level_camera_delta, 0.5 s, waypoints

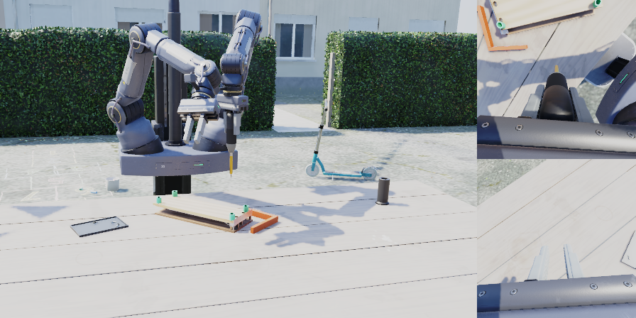R -124 247 1267, -16 75 -65, -94 8 32, 22. L -17 275 1572, 0 100 0, -69 0 72, 36. Base. Camera 538, 0 23 97, 100 -2 0

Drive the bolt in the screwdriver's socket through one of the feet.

R375519499537553480497 L374514468500500501484 B500500500
